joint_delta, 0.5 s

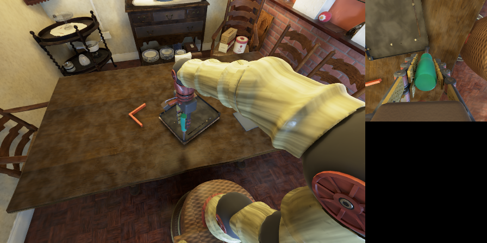R joints -12 -18 26 109 0 61 83, 419 81 978, 2 0 -100, -95 -32 -1, 34. Torso joints 55. Base. Camera 43 176 1536, 56 -13 -82, -22 -97 0

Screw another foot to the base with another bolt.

R498503502500495501506466 B500500500
